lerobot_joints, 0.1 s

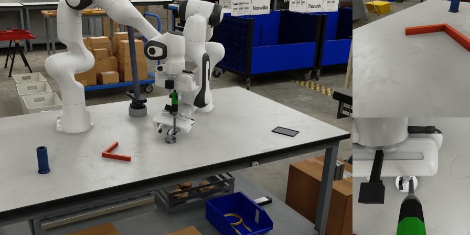R joints 24 5 22 131 -3 45 -71, 421 18 221, 0 0 -100, 87 49 0, 27. L joints 28 30 13 146 161 64 -6, 384 -15 39, 47 -82 -34, -87 -50 -1, 40. Camera 1992 -768 749, -84 42 -34, 45 89 1
{"right_j1.pos": 24.3, "right_j2.pos": 4.6, "right_j3.pos": 22.1, "right_j4.pos": 131.1, "right_j5.pos": -2.7, "right_j6.pos": 44.7, "right_j7.pos": -70.9, "right_grip.pos": 34, "left_j1.pos": 28.0, "left_j2.pos": 30.2, "left_j3.pos": 13.4, "left_j4.pos": 146.5, "left_j5.pos": 161.3, "left_j6.pos": 64.5, "left_j7.pos": -5.8, "left_grip.pos": 50}

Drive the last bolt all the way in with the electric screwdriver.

{"right_j1.pos": 24.3, "right_j2.pos": 4.6, "right_j3.pos": 22.1, "right_j4.pos": 131.0, "right_j5.pos": -2.6, "right_j6.pos": 44.8, "right_j7.pos": -71.0, "right_grip.pos": 0, "left_j1.pos": 28.0, "left_j2.pos": 30.5, "left_j3.pos": 13.4, "left_j4.pos": 146.3, "left_j5.pos": 161.0, "left_j6.pos": 64.3, "left_j7.pos": -5.5, "left_grip.pos": 50}
